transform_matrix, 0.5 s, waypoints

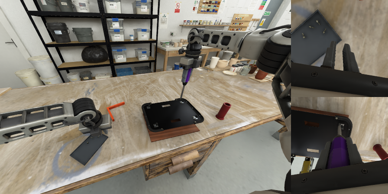R 533 -424 242, 0 1 -100, 26 -97 -1, 29. L 474 60 68, 29 -5 -96, -10 -99 2, 16. Base. Head -20 35. Camera 123 -30 484, 77 -28 -57, -34 -94 0
right matrix: 0.965 0.261 0.000 0.533 0.261 -0.965 0.008 -0.424 0.002 -0.007 -1.000 0.242; gripper: 0.029
left matrix: 0.952 -0.105 0.289 0.474 -0.094 -0.994 -0.053 0.060 0.293 0.023 -0.956 0.068; gripper: 0.016
base: 0.000 0.000 0.000
head: -0.351 0.612

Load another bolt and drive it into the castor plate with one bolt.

right matrix: 0.965 0.261 0.000 0.533 0.261 -0.965 0.008 -0.424 0.002 -0.008 -1.000 0.243; gripper: 0.000
left matrix: 0.891 0.438 0.116 0.499 0.439 -0.898 0.015 0.089 0.111 0.038 -0.993 0.050
head: -0.349 0.612
